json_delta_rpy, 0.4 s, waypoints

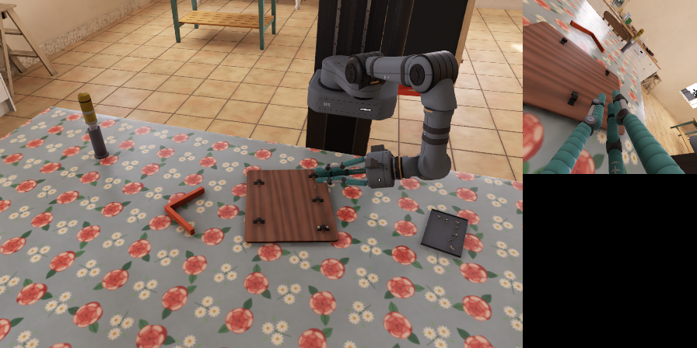R 469 21 63, 1 -95 -31, -4 -31 95, 18. Base. Camera 1396 147 766, -76 -25 -60, -31 95 -1

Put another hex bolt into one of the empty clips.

{"arm": {"position": {"x": -2.7, "y": -1.9, "z": -3.4}, "rotation": {"roll": 24.7, "pitch": -10.4, "yaw": -9.6}}, "base": {"forward": 0.0, "left": -0.1, "turn_left": 0.0}}
